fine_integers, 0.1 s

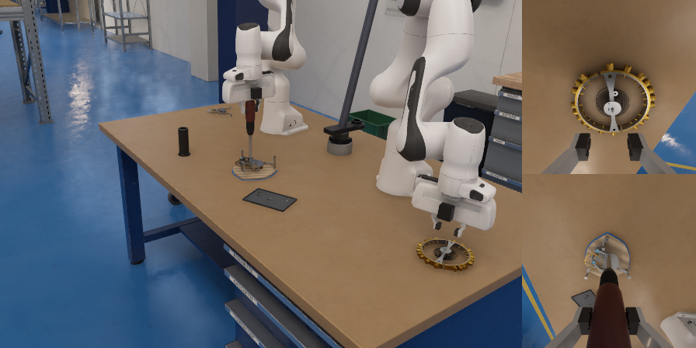R 404 -43 226, -1 5 -100, -100 0 1, 35. L 287 718 84, 0 0 -100, -27 96 0, 40. Camera 1313 1358 713, -52 -76 -40, -83 56 2
40391,-4339,22615,-21951,21991,660,3499,28709,71801,8412,-4318,31072,-5,3970

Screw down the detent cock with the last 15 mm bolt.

40388,-4343,22115,-21904,21959,675,0,28711,71795,8412,-4315,31074,-5,3970
